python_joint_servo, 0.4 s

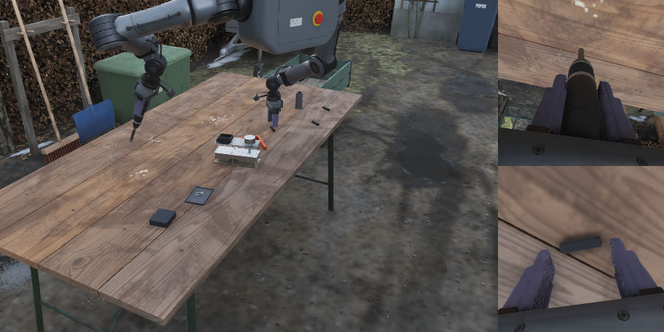R joints 12 17 -3 56 -40 -62 150, 445 -344 44, 0 0 -100, 92 -40 0, 62. L joints 59 70 -89 120 -61 -47 161, 406 372 295, 37 22 -91, -50 86 0, 33. Torso joints 648. Base. Camera -1179 1071 975, 69 -54 -48, -61 -79 0
right.servo_j([0.213, 0.297, -0.057, 0.977, -0.696, -1.081, 2.610])
right.gripper.move(0.062)
left.servo_j([1.030, 1.223, -1.553, 2.097, -1.073, -0.819, 2.812])
left.gripper.move(0.033)
torso.move(0.648)
base.move(0.000, 0.000, 0.000)

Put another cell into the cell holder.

right.servo_j([0.214, 0.297, 0.071, 0.898, -0.798, -0.931, 2.542])
right.gripper.move(0.067)
left.servo_j([1.031, 1.224, -1.552, 2.099, -1.075, -0.820, 2.813])
left.gripper.move(0.000)
